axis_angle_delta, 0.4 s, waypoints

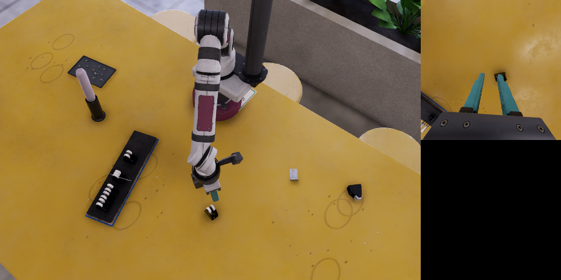R 309 223 847, -13 4 -99, 56 83 -4, 30. Camera 673 495 1875, -41 -32 -85, -62 79 0

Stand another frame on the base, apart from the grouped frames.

position: 2.4 0.9 -0.8; rotation: -0.07 -0.36 0.93 19.5
